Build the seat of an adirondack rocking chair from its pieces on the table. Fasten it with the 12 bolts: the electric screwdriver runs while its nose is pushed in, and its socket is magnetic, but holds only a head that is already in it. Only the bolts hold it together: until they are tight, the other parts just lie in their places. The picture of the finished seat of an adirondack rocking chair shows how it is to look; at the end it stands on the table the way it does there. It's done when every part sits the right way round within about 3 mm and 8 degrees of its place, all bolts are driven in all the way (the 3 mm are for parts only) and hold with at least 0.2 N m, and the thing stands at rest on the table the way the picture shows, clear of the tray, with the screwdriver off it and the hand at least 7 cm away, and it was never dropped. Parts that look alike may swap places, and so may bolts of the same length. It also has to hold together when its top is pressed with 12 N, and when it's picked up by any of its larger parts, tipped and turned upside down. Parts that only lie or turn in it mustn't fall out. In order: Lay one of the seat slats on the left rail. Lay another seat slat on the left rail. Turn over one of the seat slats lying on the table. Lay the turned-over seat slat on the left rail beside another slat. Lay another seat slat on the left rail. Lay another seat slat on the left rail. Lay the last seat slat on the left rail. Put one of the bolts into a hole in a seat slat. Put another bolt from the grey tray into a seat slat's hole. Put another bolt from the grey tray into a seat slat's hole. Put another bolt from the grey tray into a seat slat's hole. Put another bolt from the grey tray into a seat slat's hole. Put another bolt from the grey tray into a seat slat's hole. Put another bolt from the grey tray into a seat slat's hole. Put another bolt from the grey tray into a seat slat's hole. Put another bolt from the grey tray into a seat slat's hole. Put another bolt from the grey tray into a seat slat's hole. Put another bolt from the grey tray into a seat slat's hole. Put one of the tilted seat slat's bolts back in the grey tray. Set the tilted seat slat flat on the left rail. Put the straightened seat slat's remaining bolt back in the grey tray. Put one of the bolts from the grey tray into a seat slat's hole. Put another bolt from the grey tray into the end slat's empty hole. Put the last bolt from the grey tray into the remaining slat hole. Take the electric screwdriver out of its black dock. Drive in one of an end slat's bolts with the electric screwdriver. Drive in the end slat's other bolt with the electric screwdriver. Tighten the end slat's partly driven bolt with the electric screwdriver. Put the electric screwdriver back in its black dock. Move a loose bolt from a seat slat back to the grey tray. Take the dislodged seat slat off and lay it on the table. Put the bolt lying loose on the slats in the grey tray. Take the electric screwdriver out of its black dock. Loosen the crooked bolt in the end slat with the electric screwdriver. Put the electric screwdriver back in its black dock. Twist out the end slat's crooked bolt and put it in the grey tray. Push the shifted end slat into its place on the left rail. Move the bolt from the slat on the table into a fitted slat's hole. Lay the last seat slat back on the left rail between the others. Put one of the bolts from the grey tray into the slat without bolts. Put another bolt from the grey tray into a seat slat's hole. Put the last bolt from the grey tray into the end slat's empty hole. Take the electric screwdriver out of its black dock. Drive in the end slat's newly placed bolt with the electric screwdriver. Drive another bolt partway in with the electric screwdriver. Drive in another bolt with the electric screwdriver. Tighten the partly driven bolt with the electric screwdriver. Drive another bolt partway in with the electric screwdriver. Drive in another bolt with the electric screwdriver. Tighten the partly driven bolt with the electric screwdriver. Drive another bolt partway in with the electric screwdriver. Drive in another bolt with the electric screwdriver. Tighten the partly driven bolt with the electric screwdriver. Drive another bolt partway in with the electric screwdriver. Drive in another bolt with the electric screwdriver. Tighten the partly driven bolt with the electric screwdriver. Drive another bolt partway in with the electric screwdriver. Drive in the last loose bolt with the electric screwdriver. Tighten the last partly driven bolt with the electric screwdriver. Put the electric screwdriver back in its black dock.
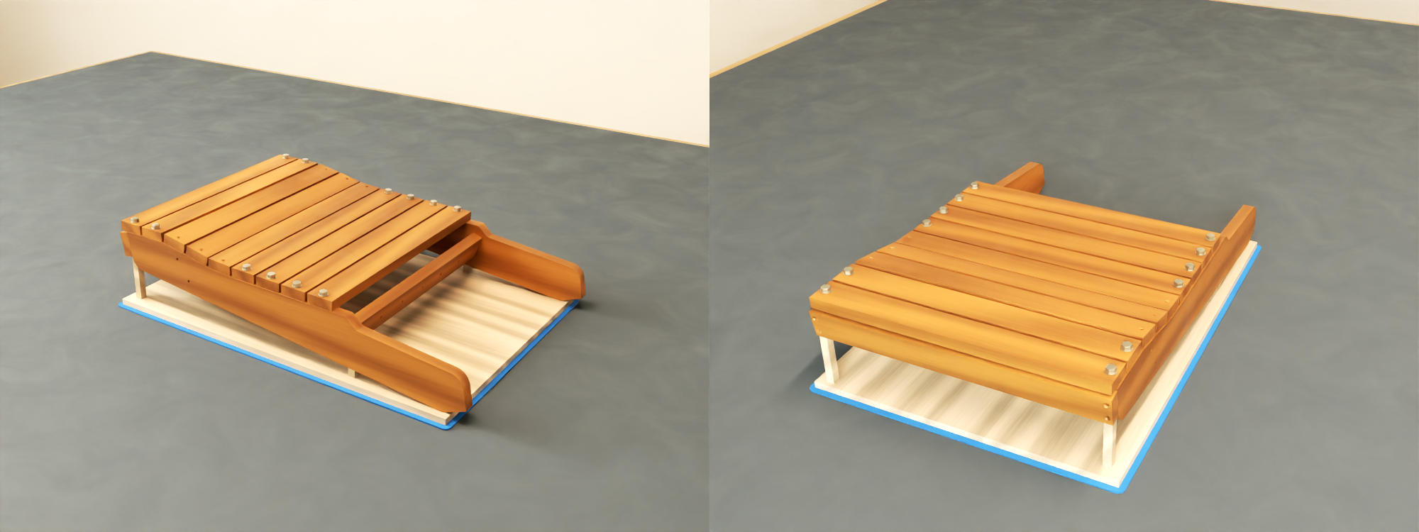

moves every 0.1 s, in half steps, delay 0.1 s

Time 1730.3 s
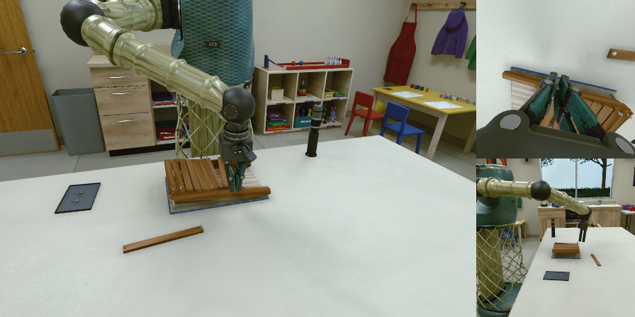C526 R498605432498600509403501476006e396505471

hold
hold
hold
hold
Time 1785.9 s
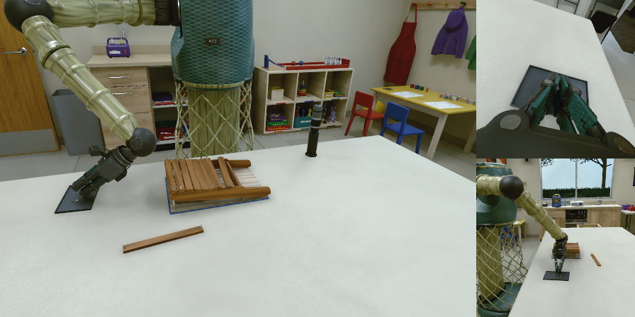C526 R384618441421558482478500598006e350501487

R502502500
hold
R500500500
hold
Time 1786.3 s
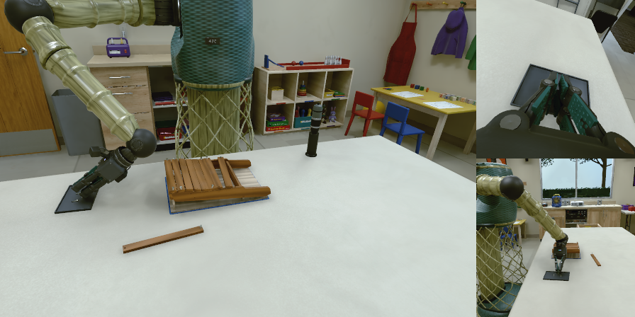C526 R384619441421558482478500598006e351501487

hold
hold
R500500500500500500514
R500500500500500500508
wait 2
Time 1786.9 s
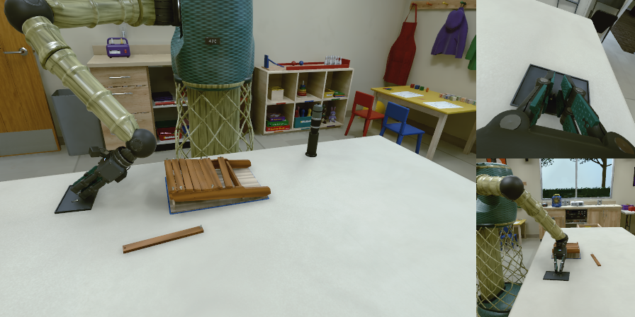C526 R384619441421558482478500598014e351501487

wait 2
R502496502
R502492502
R500490500502500494500
R496490500503500484500
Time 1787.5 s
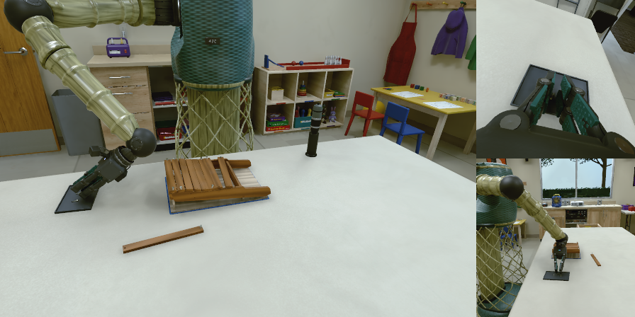C526 R384618441421558482478500598014e350501487

R494492500505500476500
R492494498506500474500
R492494498506500472500
R494494498506500472500
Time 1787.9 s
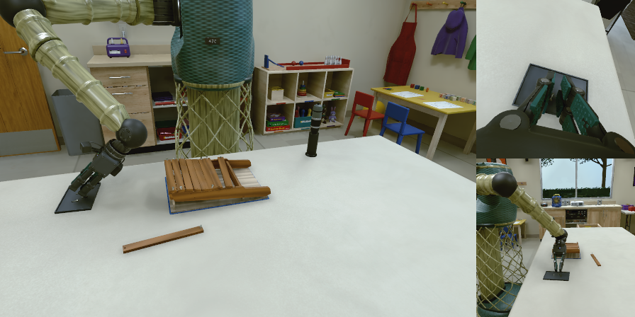C526 R383616441431570484478500598014e342497492

R494494500505500478500
Re475502520
hold
hold
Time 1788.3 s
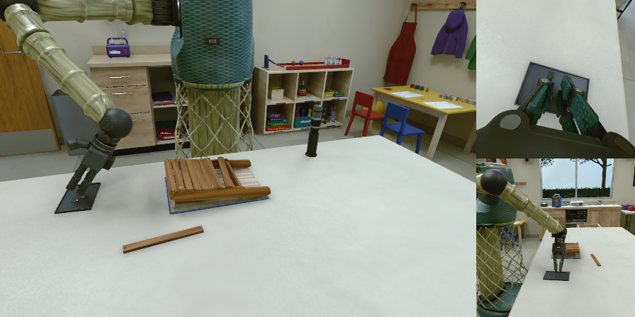C526 R381615441442581487478500598014e334496498

R502498500500500500500
hold
hold
hold
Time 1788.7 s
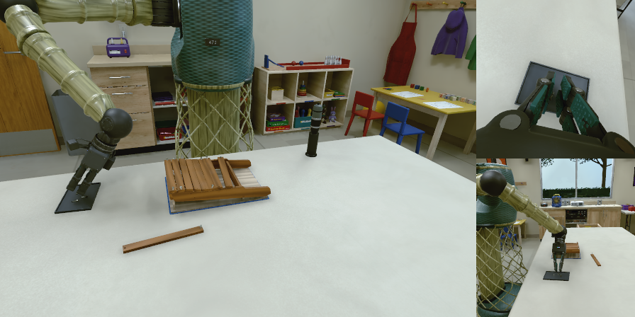C526 R382615441442581487478500598014e333496499

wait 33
R500488500
R500470500
R506448502500502498500
R516432503496508494500
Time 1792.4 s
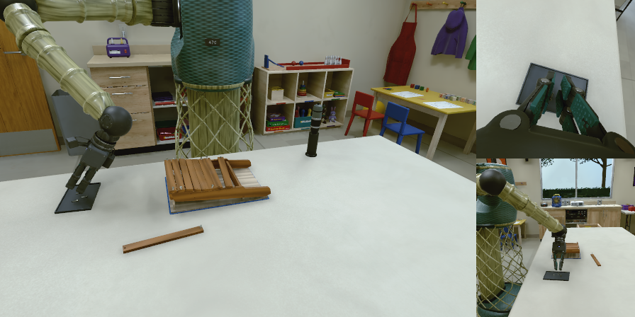C526 R382613441442581487478500598014e333494499

R534430506491516491500
R553442509489522487509e496486504
R565460512487526485500
R571478514487528485500
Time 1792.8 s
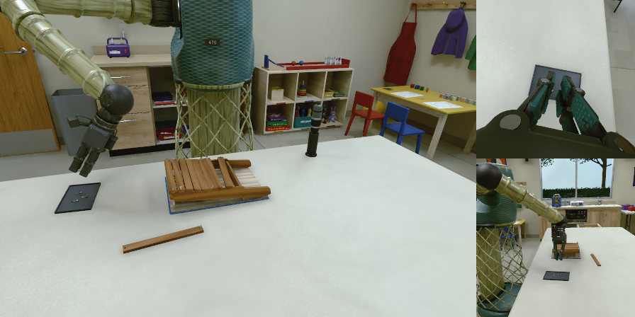C526 R389599442447584488488507599016e330489501

R577490515487530485500
R581496515487530483500e523516481
R579498513489530483500
R577500513489530483500
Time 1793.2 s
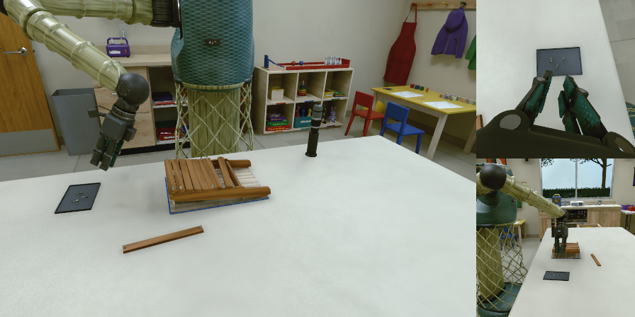C526 R405596445455589490511517598023e334490498

R579500513489530485500
R579500513491530485500e527522480
R579500513491532485500
R577500513491532485500
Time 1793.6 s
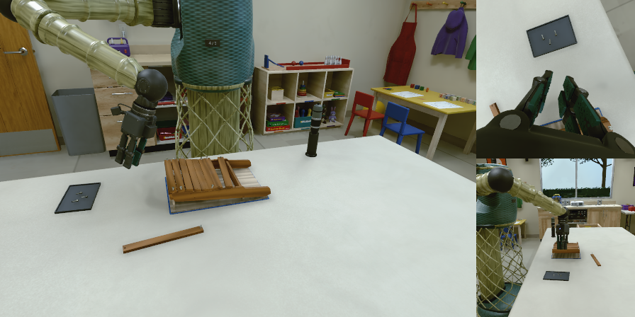C526 R419596448462592491532522592023e341493493

R577496511493530484500
R577500515495532484500e527522482
R579500515493532484500
R577500515495532484500
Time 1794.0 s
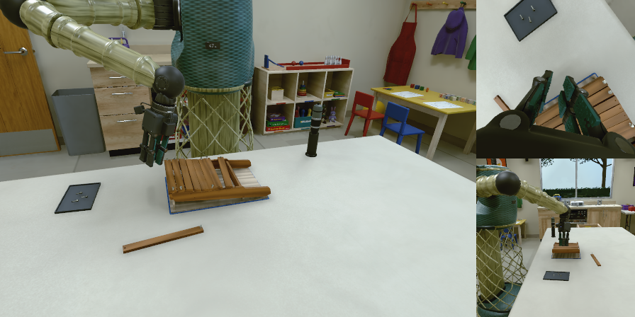C526 R438596451472596494559522578023e347497488

R579496513495532484500e533520482
R579502515497532484500
R581502515497532484500
R577498511497534486500e537520484
